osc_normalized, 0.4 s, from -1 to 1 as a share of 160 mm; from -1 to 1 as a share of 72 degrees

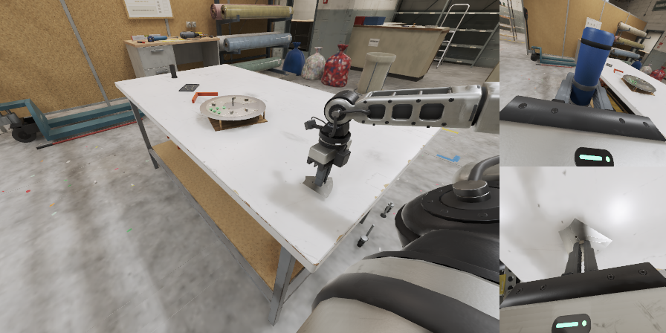R 293 -473 30, 0 0 -100, -2 -100 0, 7. L 507 213 266, 94 -34 -1, -34 -94 1, 34. Base. Head -40 38. Camera 106 -56 401, 60 -51 -62, -64 -77 0

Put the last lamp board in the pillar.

[0.003, -0.040, 0.368, -0.001, -0.002, 0.080, 1.00, 0.000, 0.000, 0.000, 0.000, 0.000, 0.000, 1.00, 0.000, 0.000, 0.000, 0.000, 0.000]
